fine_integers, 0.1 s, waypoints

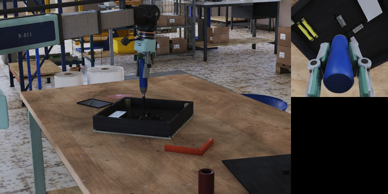R 709 300 210, -13 -4 -99, -25 97 -1, 31. Base. Camera 16 -1396 583, 37 90 -25, 92 -39 -2
70895,29997,21014,3776,-29776,402,3106,0,0,0

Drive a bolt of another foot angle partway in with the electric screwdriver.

70892,30068,21248,3772,-29778,400,2152,-2,23,0
